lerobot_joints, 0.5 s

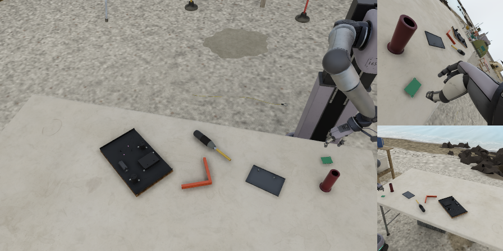R joints 104 19 41 116 75 81 -9, 391 -121 103, 0 -1 -100, 27 -96 1, 29, tips 13 11 105, 13 68 106, 6 37 62, -8 34 55. Torso joints 834. Base. Camera 1270 -554 1125, -64 -15 -76, -21 98 -1
{"j1.pos": 103.7, "j2.pos": 19.5, "j3.pos": 41.1, "j4.pos": 115.8, "j5.pos": 74.5, "j6.pos": 81.4, "j7.pos": -8.6, "grip.pos": 36, "thumb_x.pos": 12.9, "thumb_y.pos": 10.6, "thumb_z.pos": 104.7, "index_x.pos": 12.9, "index_y.pos": 68.0, "index_z.pos": 105.5, "middle_x.pos": 5.7, "middle_y.pos": 36.6, "middle_z.pos": 61.9, "ring_x.pos": -8.3, "ring_y.pos": 33.8, "ring_z.pos": 55.3, "t1.pos": 833.6, "forward.pos": 0.0, "left.pos": 0.0, "turn_left.pos": 0.0}

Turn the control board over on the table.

{"j1.pos": 96.2, "j2.pos": 14.1, "j3.pos": 39.9, "j4.pos": 106.1, "j5.pos": 72.7, "j6.pos": 79.4, "j7.pos": -8.6, "grip.pos": 34, "thumb_x.pos": 12.9, "thumb_y.pos": 11.6, "thumb_z.pos": 104.6, "index_x.pos": 12.9, "index_y.pos": 67.0, "index_z.pos": 105.5, "middle_x.pos": 5.7, "middle_y.pos": 36.7, "middle_z.pos": 62.4, "ring_x.pos": -8.3, "ring_y.pos": 33.9, "ring_z.pos": 55.1, "t1.pos": 833.6, "forward.pos": 0.0, "left.pos": -0.1, "turn_left.pos": 0.0}
